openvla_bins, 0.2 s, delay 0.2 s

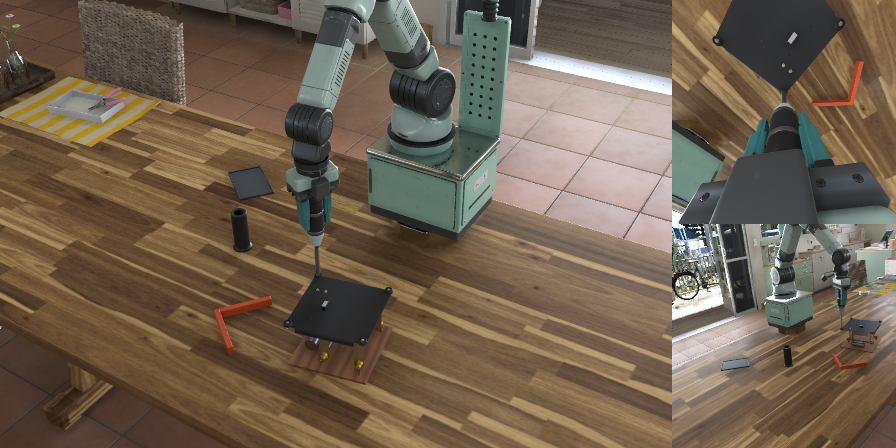R -43 -10 1742, 3 81 58, -88 30 -37, 37. Camera 1263, -4 -81 -58

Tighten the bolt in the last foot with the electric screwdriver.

128 123 125 128 128 128 72
